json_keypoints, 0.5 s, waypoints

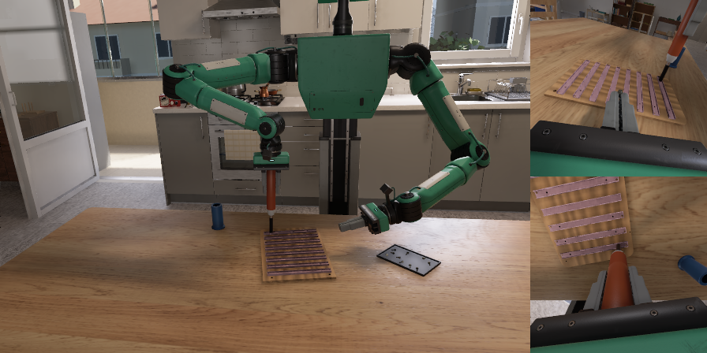R 457 -225 166, -1 -4 -100, 21 -98 3, 29. L 535 5 80, 28 -94 -21, -96 -29 1, 2. Base. Camera 1617 -32 606, -93 -17 -32, -16 99 -4
{"right": {"points": [457.5, -220.7, 285.8, 451.5, -200.9, 165.1, 461.7, -249.0, 166.7]}, "left": {"points": [501.7, 117.0, 106.2, 524.8, 1.5, 80.6, 545.7, 7.8, 80.4]}, "base": [0.0, 0.0, 0.000]}

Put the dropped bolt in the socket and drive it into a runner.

{"right": {"points": [440.2, -137.4, 271.8, 444.8, -168.2, 155.5, 448.7, -186.6, 162.2]}, "left": {"points": [502.3, 117.7, 105.9, 525.9, 2.4, 80.2, 545.6, 8.3, 80.0]}, "base": [-0.1, -0.1, -0.001]}
